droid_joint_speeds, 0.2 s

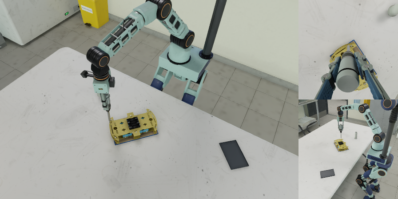R joints 11 36 0 72 0 72 49, 601 -108 972, 0 0 -100, -87 -50 0, 34. Torso joints 279. Base. Camera 1087 396 1830, -55 -31 -77, -52 85 3

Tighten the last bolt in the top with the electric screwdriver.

[0.01, -0.05, 0.00, 0.11, 0.00, -0.06, -0.01, 0.86, 0.000, 0.000, 0.000, 0.00]
